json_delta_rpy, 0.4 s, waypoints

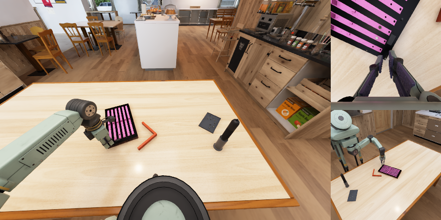R 532 289 49, 0 0 -100, -67 -74 0, 15. Base. Head -2 45. Camera 237 -3 574, 71 -2 -71, -4 -100 0

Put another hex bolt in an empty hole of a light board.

{"arm": {"position": {"x": -3.5, "y": 1.4, "z": -1.4}, "rotation": {"roll": -7.8, "pitch": -8.4, "yaw": -25.2}}}
